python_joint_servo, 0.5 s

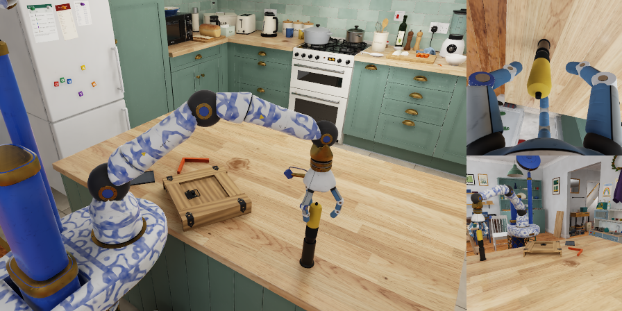R joints 42 48 -16 63 10 69 -44, 431 -463 211, -2 -5 -100, 98 -21 -1, 80, tips 0 -48 147, 41 24 146, -41 24 146. Torso joints 534. Base. Camera -385 -744 868, 71 51 -49, 58 -81 0
arm.servo_j([0.726, 0.839, -0.287, 1.092, 0.177, 1.212, -0.768])
arm.gripper.move(0.080)
arm.move_thumb(0.000, -0.048, 0.147)
arm.move_index(0.041, 0.024, 0.146)
arm.move_middle(-0.041, 0.024, 0.146)
torso.move(0.534)
base.move(0.000, 0.000, 0.000)

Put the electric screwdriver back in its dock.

arm.servo_j([0.742, 0.800, -0.291, 0.921, 0.162, 1.420, -0.756])
